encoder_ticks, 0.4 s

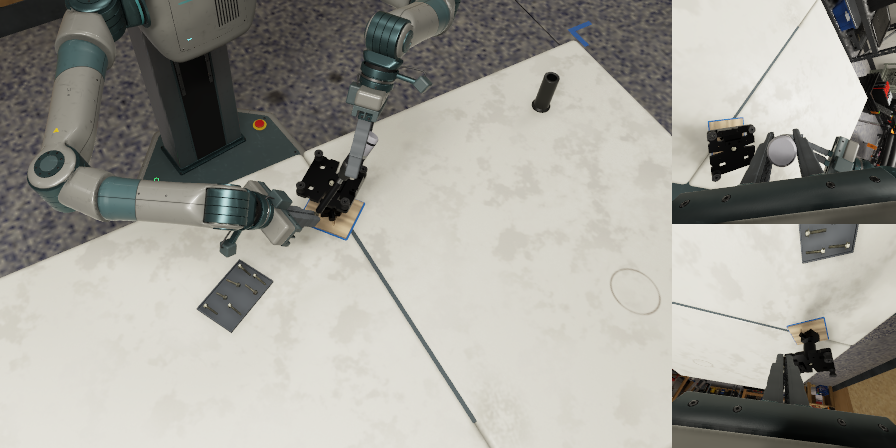R joints 87 38 -76 81 -64 74 -50, 698 -116 947, 0 66 -75, -100 0 0, 4. L joints 90 21 -62 88 -95 85 -76, 705 -14 1048, 28 -47 -84, 53 -65 54, 33. Torso joints 578. Base. Camera 1322 -527 2128, -42 32 -85, 59 81 1
3038,2485,1180,2969,1325,2885,1482,4,3077,2290,1340,3052,967,3015,1182,33,578,0,0,2048

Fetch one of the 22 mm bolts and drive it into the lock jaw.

3044,2479,1181,2968,1325,2887,1490,0,3053,2316,1354,3094,951,2960,1020,18,578,0,0,2048
